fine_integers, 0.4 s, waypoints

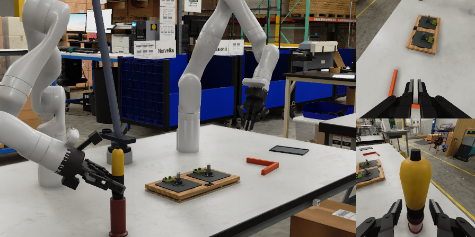R 533 -436 897, 43 75 -49, 87 -50 0, 55. L 386 313 925, 15 -57 -81, -97 -26 0, 8. Camera 1469 -1156 1275, -69 70 -18, 71 71 1
53334,-43596,89655,-20366,-11737,-11813,5520,38612,31284,92543,21212,-16296,6920,800

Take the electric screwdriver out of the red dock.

53339,-43593,89659,-20373,-11737,-11816,1772,38615,31276,92546,21221,-16288,6929,900
